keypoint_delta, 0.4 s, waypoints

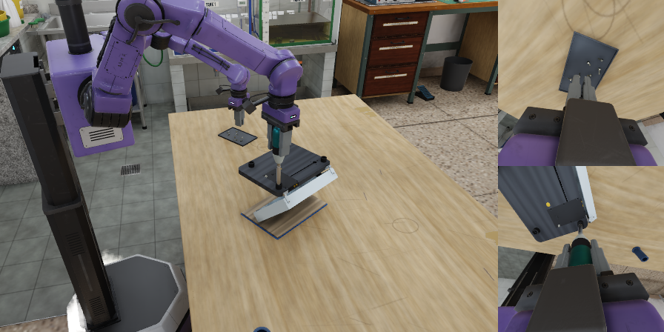R 70 525 893, -2 100 -1, 58 0 -81, 36. L -50 758 1504, -1 100 0, -53 0 -84, 7. Base. Camera 827, -1 55 84, 100 1 0

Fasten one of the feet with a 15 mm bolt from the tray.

R504501500504499491493499507 L500500500498500496503500503 B500500500
